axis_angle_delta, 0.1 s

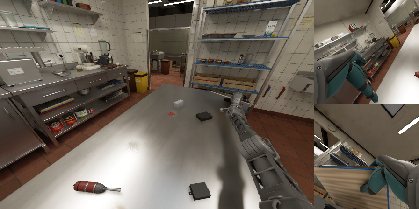R 315 -1082 923, 19 -95 -25, 4 -24 97, 20, tips 15 19 124, 21 53 125, 4 53 124, -12 51 120. L 569 242 1015, 47 -17 -87, -80 32 -50, 96, tips 15 12 123, 22 -106 124, 4 -106 125, -12 -107 122. Base. Head -46 30. Camera 223 -63 1309, 60 -62 -51, -71 -70 0

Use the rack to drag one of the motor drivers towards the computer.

right position: 0.4 -0.4 -0.3; rotation: 0.98 -0.20 0.02 0.6; gripper: 0.4; thumb: 0.4 5.2 -2.4; index: -0.1 -1.4 -0.6; middle: -0.1 -0.1 0.0; ring: 0.0 -0.4 -0.2
left position: 0.0 -0.2 0.0; rotation: -1.00 -0.07 0.00 0.1; gripper: 9.6; thumb: 0.0 0.0 0.0; index: 0.0 0.0 0.0; middle: 0.0 0.0 0.0
base: 0.0 0.0 0.0
